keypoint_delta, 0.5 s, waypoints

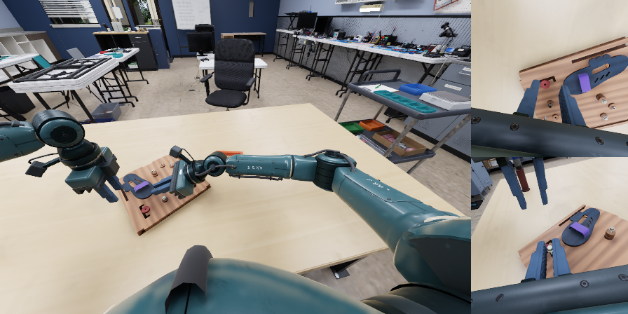R -242 397 298, -90 42 -10, -14 -6 99, 11. L -341 371 265, 0 100 0, -20 0 98, 32. Base. Head -12 42. Camera 503, 0 67 75, 100 0 0

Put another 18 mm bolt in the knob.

R454549477491479507495482486 L500500500 B500500500
